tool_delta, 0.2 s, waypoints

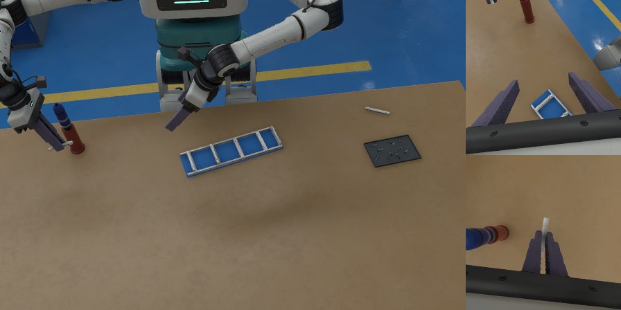R -545 1007 853, 31 95 -8, 4 -10 -99, 8. L -202 949 907, -55 82 15, 25 0 97, 96. Base. Camera 1920, -4 78 62, 100 5 0

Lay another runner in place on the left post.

R552492495496511477492 L500500500500500500500 B500500500
